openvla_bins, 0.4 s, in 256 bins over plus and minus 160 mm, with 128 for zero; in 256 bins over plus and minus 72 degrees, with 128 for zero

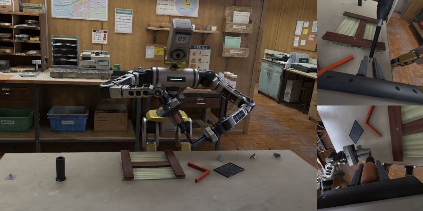R 109 89 1619, 51 80 30, -84 54 1, 35. L 204 216 1670, -85 52 4, -13 -28 95, 15. Base. Camera 1515, 6 -96 -28

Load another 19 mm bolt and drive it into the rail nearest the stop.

127 127 126 128 128 129 57 137 125 126 128 130 127 33 128 128 128
